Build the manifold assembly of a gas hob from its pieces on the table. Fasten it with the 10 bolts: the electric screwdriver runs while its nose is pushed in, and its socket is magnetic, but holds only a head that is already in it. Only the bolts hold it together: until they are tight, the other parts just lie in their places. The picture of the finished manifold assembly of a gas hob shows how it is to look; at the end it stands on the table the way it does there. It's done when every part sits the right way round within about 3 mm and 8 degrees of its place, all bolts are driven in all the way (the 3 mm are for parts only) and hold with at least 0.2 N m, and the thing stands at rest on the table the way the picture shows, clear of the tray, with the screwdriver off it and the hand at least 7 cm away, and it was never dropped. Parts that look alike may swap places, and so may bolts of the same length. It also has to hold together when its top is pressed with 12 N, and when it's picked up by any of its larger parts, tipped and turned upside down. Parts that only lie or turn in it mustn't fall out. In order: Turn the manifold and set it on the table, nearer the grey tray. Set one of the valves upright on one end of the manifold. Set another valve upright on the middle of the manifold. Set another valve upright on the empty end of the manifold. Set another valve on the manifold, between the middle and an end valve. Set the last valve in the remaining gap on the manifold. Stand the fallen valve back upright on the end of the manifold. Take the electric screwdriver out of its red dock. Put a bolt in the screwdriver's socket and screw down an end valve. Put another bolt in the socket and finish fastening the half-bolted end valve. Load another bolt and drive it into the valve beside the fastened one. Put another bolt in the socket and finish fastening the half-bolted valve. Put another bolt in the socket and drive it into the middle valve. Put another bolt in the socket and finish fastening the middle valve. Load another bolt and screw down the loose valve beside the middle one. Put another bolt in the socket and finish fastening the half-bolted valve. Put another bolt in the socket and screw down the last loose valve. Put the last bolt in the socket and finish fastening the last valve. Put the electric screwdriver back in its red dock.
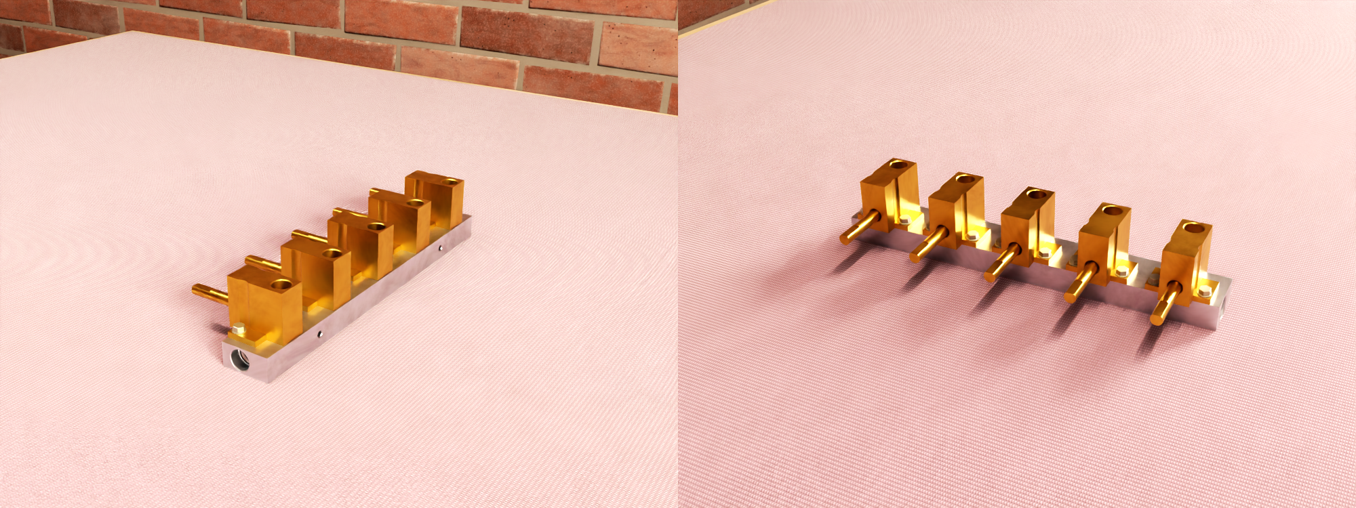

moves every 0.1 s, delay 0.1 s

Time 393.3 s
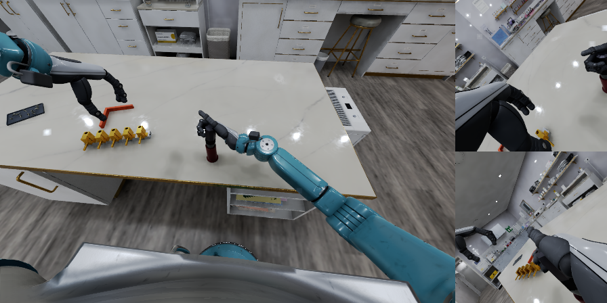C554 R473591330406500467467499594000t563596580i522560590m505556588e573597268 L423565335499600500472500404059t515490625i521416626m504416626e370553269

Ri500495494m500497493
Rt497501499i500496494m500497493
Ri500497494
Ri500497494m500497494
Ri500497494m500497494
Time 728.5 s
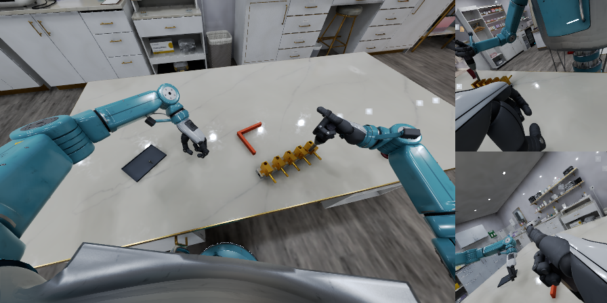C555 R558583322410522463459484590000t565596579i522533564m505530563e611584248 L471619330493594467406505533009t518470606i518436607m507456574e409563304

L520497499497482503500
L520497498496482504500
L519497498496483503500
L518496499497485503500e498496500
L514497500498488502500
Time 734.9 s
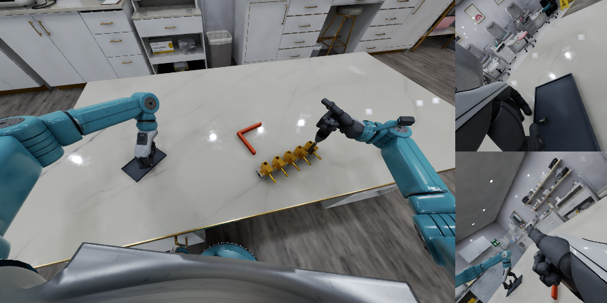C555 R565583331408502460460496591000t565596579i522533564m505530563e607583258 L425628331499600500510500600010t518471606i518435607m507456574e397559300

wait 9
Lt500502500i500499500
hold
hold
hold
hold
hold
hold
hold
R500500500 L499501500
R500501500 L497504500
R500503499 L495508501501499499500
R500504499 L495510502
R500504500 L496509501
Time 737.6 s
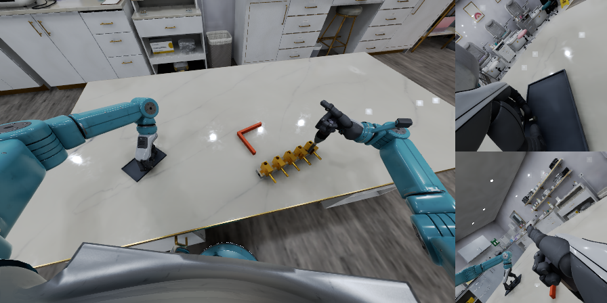C554 R565585331408503460460495591000t565596579i522533564m505530563e607584259 L423633332500600501509499600011t518472606i518435607m507456574e398561299

R499506499
R500506499 L500501500i500499501
R500507500
R500507500 Li499499501
R499508500
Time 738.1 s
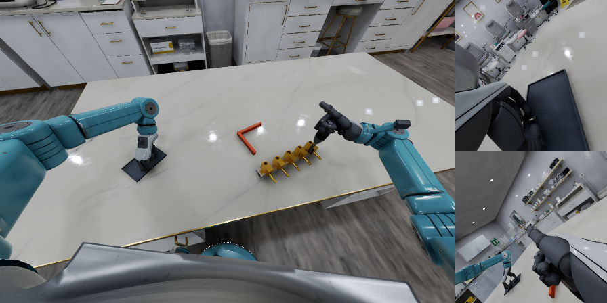C554 R565586331408504460460495591000t565596579i522533564m505530563e606584259 L423633332500600501509499600011t518472606i518435608m507456574e398561300

R499508499
hold
hold
hold
hold
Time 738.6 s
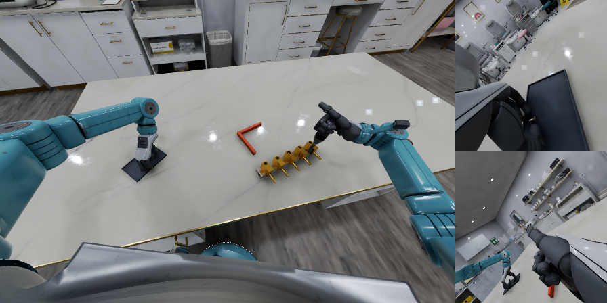C554 R565586331408505460460495591000t565596579i522533564m505530563e606584259 L423633332500600501509499600011t518472606i517435608m507456574e398561300

hold
hold
hold
L501502500
L501503500
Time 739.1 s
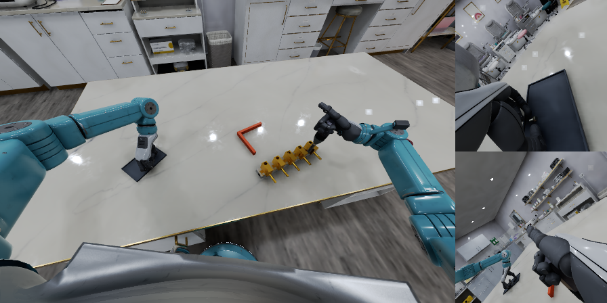C554 R565586331408505460460495591000t565596579i522533564m505530563e606584259 L423633332500600501509499600011t518472606i517435608m507456574e398561300

Li500500501
Lt500496500i500502500
Lt500498499m500500499
Lt500496498i501504498m500500497
Lt500495498i501505498
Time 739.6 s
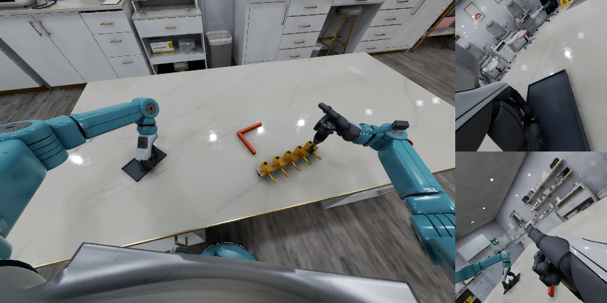C554 R565586331408504460460495591000t565596579i522533564m505530563e606584259 L423633332500600500509500600009t518469606i518436608m507456573e398561300

Lt500496499i501505498m500500497
R500505500 Lm500500497
Lt500498500i500503500m500500497
Lt500498500i500503500m500500497
Li500503500m500500497
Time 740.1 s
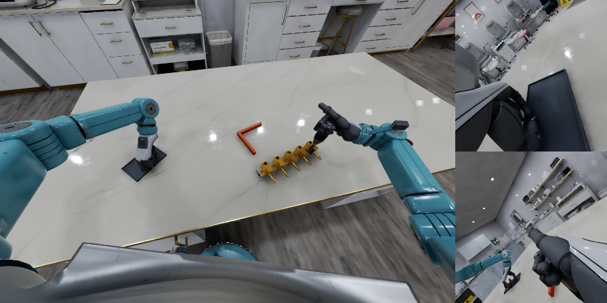C554 R565587331409504460459495591000t565596579i522533564m505529562e606584259 L423633332500600500509500600001t518464604i519441605m507456568e398561300

L500503501t500503502i499497503m500500506
hold
Lt500502501i499496503
L501503500i500499501
Lt500497499i500501500m500500499
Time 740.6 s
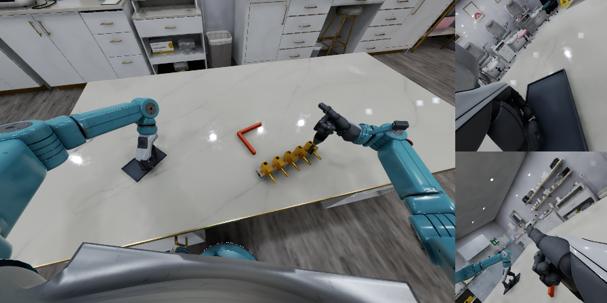C554 R565587331408504460460495591000t565596579i522533564m505529562e606584259 L423633332500600501509499600002t518466606i519442606m507456574e398561300

Lt500495498i500503499m500500497
Lt500495498i500504499
Lt500496499m500500497
Li500502500m500500497
Lm500500497
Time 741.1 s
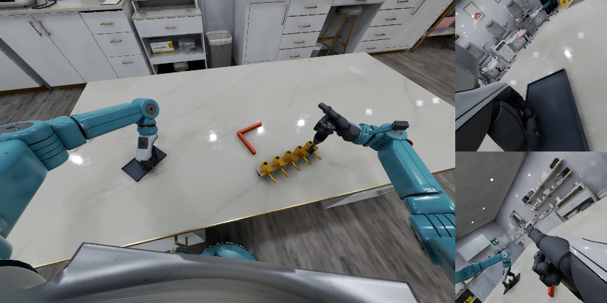C554 R565587331408504460460495591000t565596579i522533564m505529562e606584259 L423634332500600501509499600000t518461604i519445605m507456569e398561300

L500503501t500497499i500502500m500500497
Lm500500497
Li500503500m500500497
Lm500500497
hold
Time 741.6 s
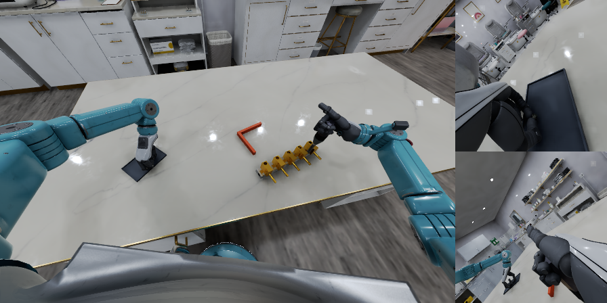C554 R565587331408504460460495591000t565596579i522533564m505529563e606584259 L423634332500600501509499600000t518461605i519445605m507456565e398561300

Lt500497499m500499498
hold
hold
Lt500496499
hold
Li501504499
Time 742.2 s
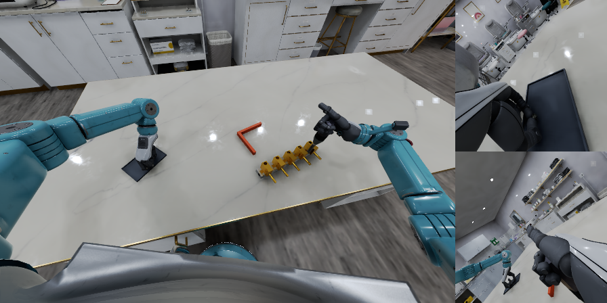C554 R565587331408504460460495591000t565596579i522533564m505529563e606584259 L423634332500600501509499600000t518460605i519445606m507455563e398561300

L500503501t501492496i501508497m500500501
L500502501t502488493i502511495
L500500502
L500497501i502511494
L500492500t501491495i502510494m500500499
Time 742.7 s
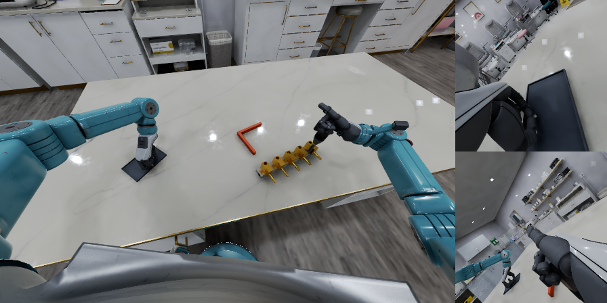C554 R565587331408504460460495591000t565596579i522533564m505529563e606584259 L423633332500600501509499600000t518459605i520446607m507455564e398561299

L500487499m499500500
L500487499
L500490499t501490495i502510494
L500494500t501490494i502511493
Lt502489494
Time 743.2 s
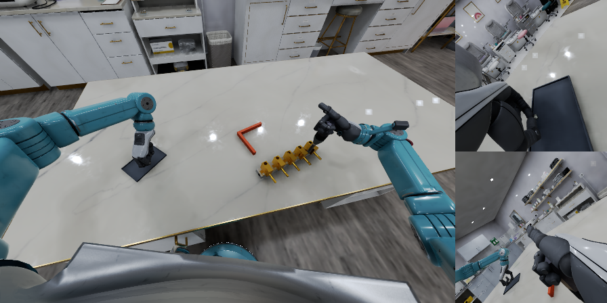C554 R565587331408504460460495591000t565596579i522533564m505529563e606584259 L423627332500600501509499600000t518459605i520446607m506455563e396559299

Lm501500499
hold
hold
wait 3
Li501512492
hold
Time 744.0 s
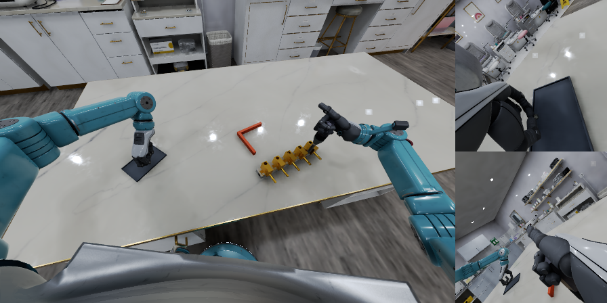C554 R565587331408504460460495591000t565596579i522533564m505529563e606584259 L423627332500600501509499600000t518459605i520446607m507455563e396559299

hold
hold
L502500500500499500500
R500503499 L504500500500498501500
R500501499499500501500 L507501500499495501500
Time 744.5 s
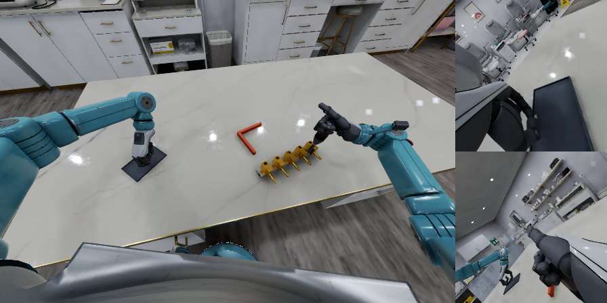C554 R565587331408504460460495591000t565596579i522533564m505529562e606584258 L423627331500600501508499600000t518459605i519446607m507455563e396559299

R501497499499500500500 L513500500498492502500
R500492500500500500500 L518500500497488503500
R498486499500500500500 L523501499496485504500
R495477498501499499500 L525502499496483504500
R491474494502497496500 L526502500496483504500
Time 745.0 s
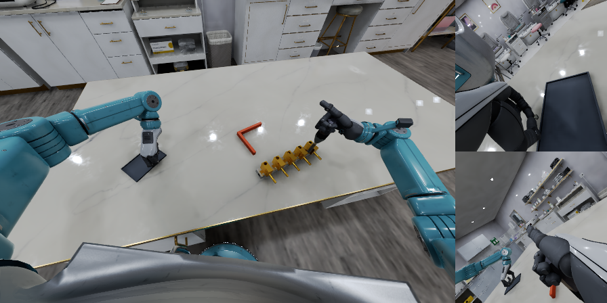C555 R564582330409505460459495591000t565596579i522533564m505529563e608583257 L432627331495600496488504599000t518459605i519446607m507455563e402561301

R486474490503495494500 L526502501496483504500
R480480485504493491500 L527503501497483504500
R474486480505491488500 L527503501497482504500
R471491477507490487500 L526502501496482504500e514503505
R469496476508489487500 L527502501496482504500
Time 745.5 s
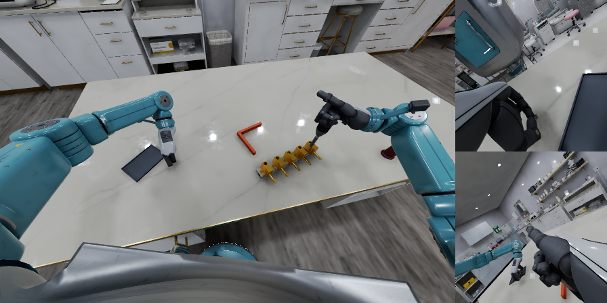C555 R554572322416521450448497585000t565596579i522533564m505529563e611580256 L446629331490599487457508590000t518459605i519446607m507455563e410564304

R467501476508488488500 L527501500496483504500
R466506476509488488500 L527501499496483504500
R467510476510488489500 L528501500496483504500
R469512477511488490500 L528502500497482504500i502512491
R469513478512488491500e494502508 L527503500497482504500
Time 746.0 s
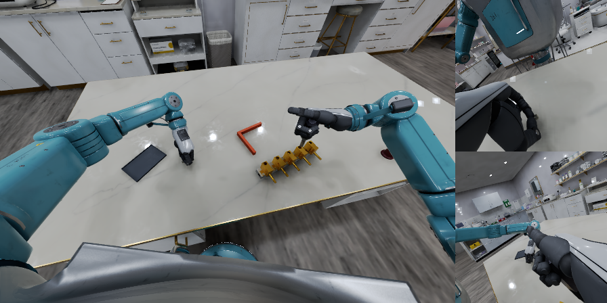C555 R537576309435545439430497572000t565596579i522533564m505530563e610580259 L460629330488596476430509571000t518459605i519446607m507455563e416567305

R469515478512488492500 L526503500496483504500
R468516479513488493500 L527502501496483503500i502512491e508502502
R468518479514487494500 L527501502497482503500t502490494
R467520478514487494500 L526501501497482504500
R466523477514488495500 L525502500496482504500
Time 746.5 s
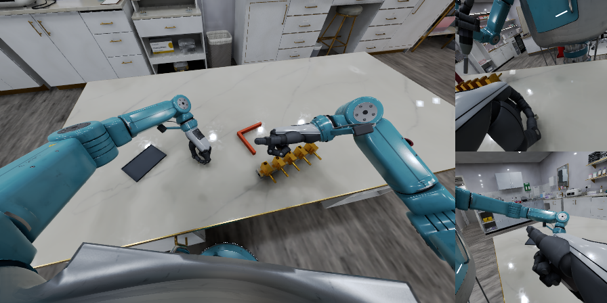C555 R521586298457566439415493553000t565596579i522533564m505530563e603583263 L475630330491594466411507544000t518459605i519446607m507455563e420569306

R468524477514488497500 L526501500496483504500
R470525476515488498500 L526501500496483504500
R471527477515489499500 L524502500497483504500
R470530478515489499500 L521503499497484503500
R470533479515490500500 L517504499497487502500
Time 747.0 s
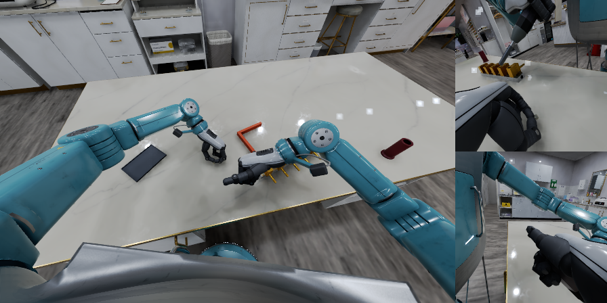C554 R505601286472582449406487531000t565596579i522533564m505530563e594590264 L488631330495590457401501514000t518459605i519446607m507455563e422571305

R472534479514490501500 L513505499498491502500
R475535480513491501500 L508506500499495501500
R478534483512492501500 L504506500500498500500
R483529490510493501500 L501505500
R488524497508495501500 Lt502490495
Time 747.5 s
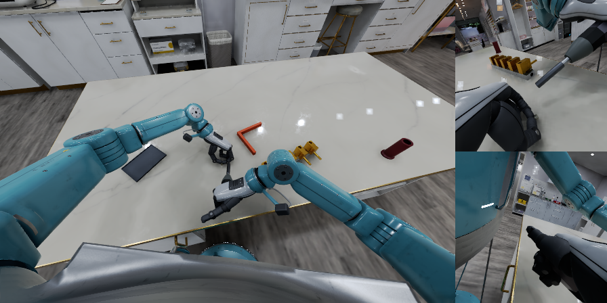C555 R492620277479591464402481510000t565596579i522533564m505530563e586598260 L493633329499589454400500502000t518459605i519446607m507455563e424573304

R494519502
R499514504
R501509505
R501505504
R500501502502500500500
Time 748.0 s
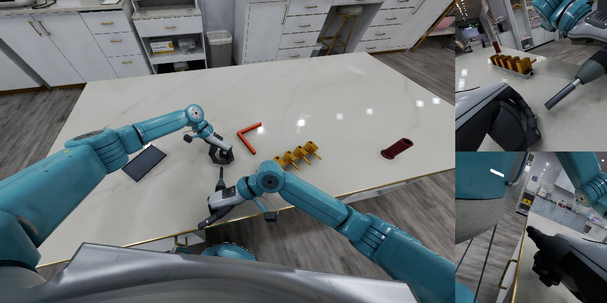C554 R490628278479592468402480506000t565596579i522533564m505530563e584599259 L493634329499589455400500502000t518459605i519446607m507455563e424573304

R500499501
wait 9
Li503512490
hold
hold
R500500501
R499502503502500500500
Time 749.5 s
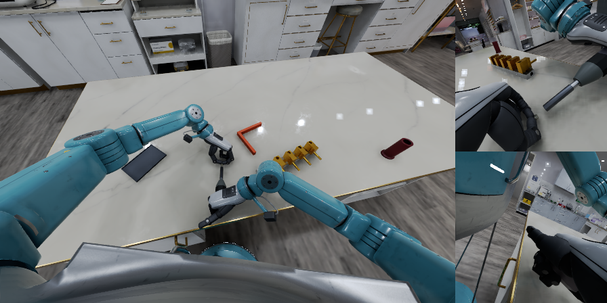C554 R490629279479593469402480506000t565596579i522533564m505530563e584599259 L493634329499589455400500502000t518459605i519446607m507455563e424573304

R499504505
R499507506503501500500
R499508507503501500500
R499506507
R500504508502500500500
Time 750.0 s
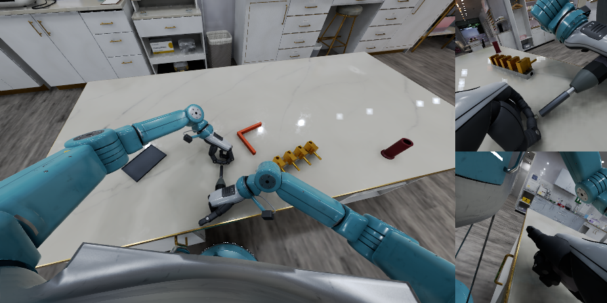C554 R489632282478593472402479506000t565596579i522533564m505530563e583599259 L493634329499589455400500502000t518459605i519446607m507455563e424573304

R500502507
R501502506 Lt502491496i503512491
R501502507 Lt502494498i502510493m500500501
R501502507500501500500 L500500498t502497499i502507494m500500502
R501501507 Lt501499500i501505496m500501503
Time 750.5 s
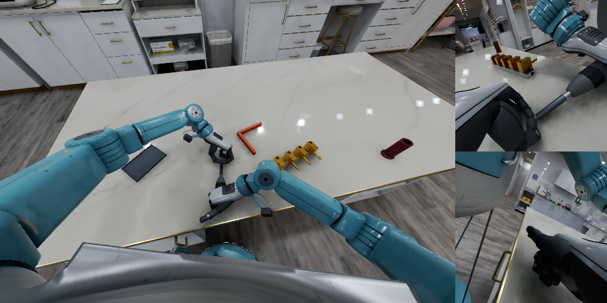C554 R489634284478594473402479506000t565596579i522533564m505530563e583599260 L493634330499589455400500502000t518459605i520446607m507455563e424573305

Lt501498500m500501503
Li500506495
Lt501497499
hold
Lt502496499i502507495
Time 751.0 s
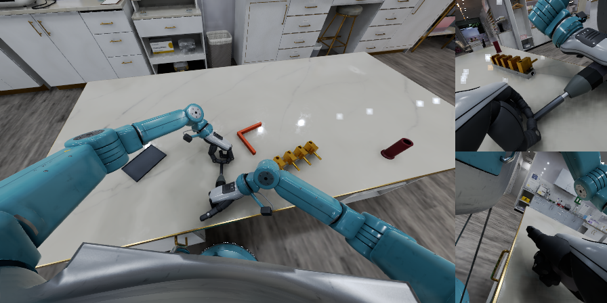C554 R489634285478594474402479506000t565596579i522533564m505530563e583599260 L493634330499589455400500502000t517460605i519446607m507456566e424573305

Li502508495
hold
R501500503 Lt501495498i501508494
Lt501493497i500509494
Lt501492496i500510493
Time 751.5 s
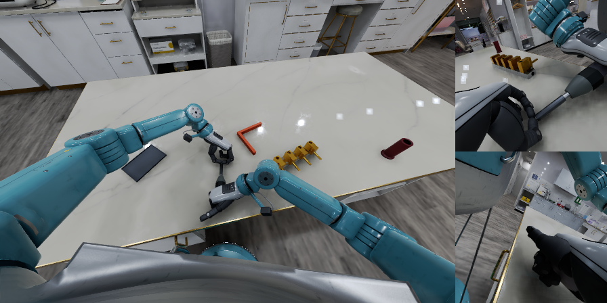C554 R489634285478594474402479506000t565596579i522533564m505530563e583599260 L493633330499589455400500502000t518460606i523450604m507456566e424573305

Lt501490494i498504499m500500499
Li498505499
L499505497
hold
hold
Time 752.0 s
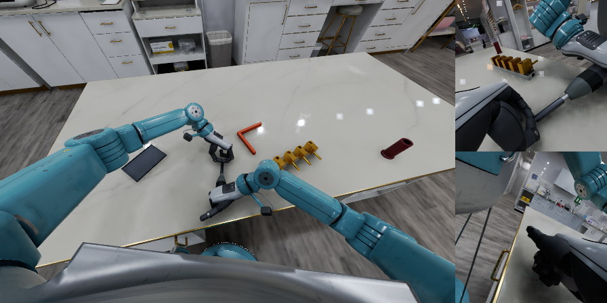C554 R489634285478594474402479506000t565596579i522533564m505530563e583599260 L494633330499589455400500502000t516458604i519448605m507456565e424572305

L499505497500500501500t503491495i502507497m500499499
Li502508497
Lt503490495i501508496
Lt502493497i499506498
R500500503 Lt503492496i502507497
Lt503491496i502508497
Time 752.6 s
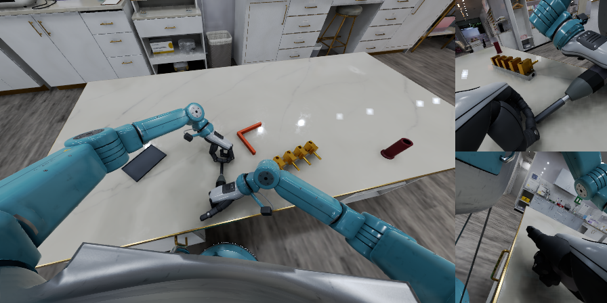C554 R489634285478594474402479506000t565596579i522533564m505530563e583599260 L494633330499589455400500502000t516458604i519448605m507455565e424572305

Lt503491495
Li499508496m500500499
Lt503490494i502510495
Lt504489494
hold
Lm500500499
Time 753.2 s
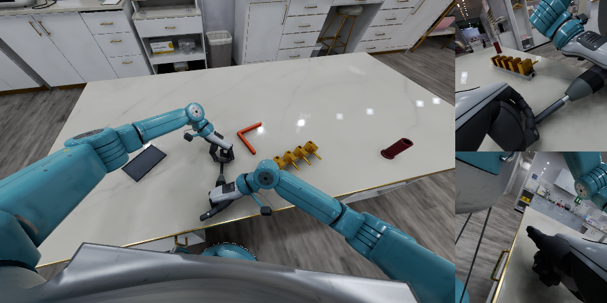C554 R489634285478594474402479506000t565596579i522533564m505530563e583599260 L494632330499589455400500502000t516457604i520448606m507455563e424572305

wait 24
Lt503492495i501508496m499500501
Lt502500499i500500499m499501505
R500499502 Lt501509502i498492502m500501506
R500498501 Lt501512504i497489503m500502508
Lt501513505i498489503m500500507
R500499501 Lt502510503m500500502
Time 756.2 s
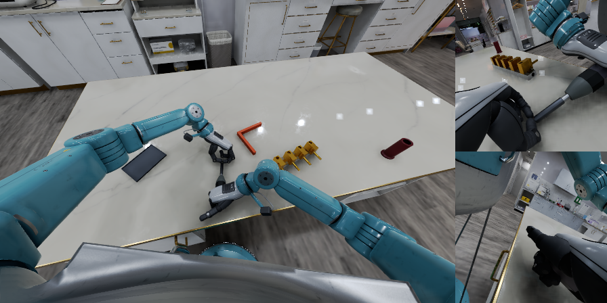C554 R489634285478594474402479507000t565596579i522533564m505530563e583599260 L493634330498589455400499502002t517465606i518440607m506457571e424573305

Lt501505501i500498501m500500502
R500499499 L499501499t500503500i500501500m500500502
R500497497 L499498499t500500499
R500494493 L499492499t500494498i501505498m500499499e495494502
R500490491500500500500 L496483499500499500500t500490496i501508496m500500497
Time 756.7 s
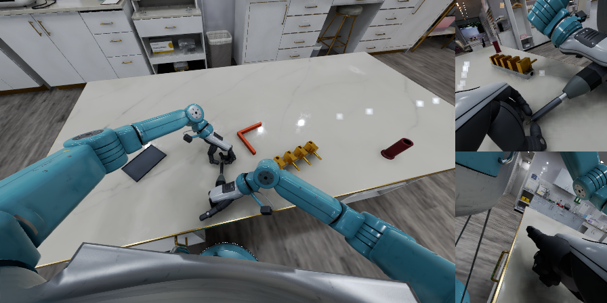C555 R489633284478594473402479507000t565596579i522533564m505530563e583599259 L493633329498589455400499502009t518471606i518437608m506457574e423572305

R501486490 L491475499501498500500t500490496i501508496m500500497
R506481493498501501500 L486471499502497501500t499503502i499496502m500500502
R512475496496502503500 L484471499503496501500m500500502
R520468504494504505500 L486476499502496501500i499494503m500500502
R526462513492506506500 L489483498501497501500t500503501m500500501
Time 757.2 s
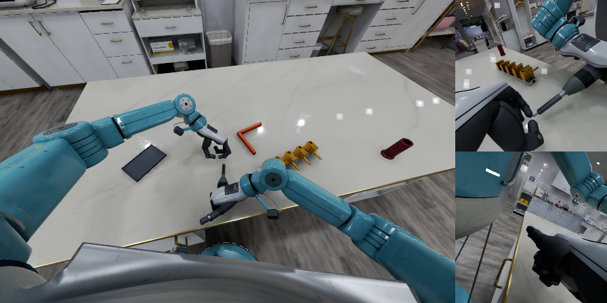C555 R492623280474591469403476510000t565596579i522533564m505530563e589597258 L487620329500591458400498497005t517467606i518438608m506457574e410565304

R531459520490506507500 L493491499501498500500
R534459523488506508500 L497496500
R537461523487507509500
R540464523487508509500
R540468523487508509500
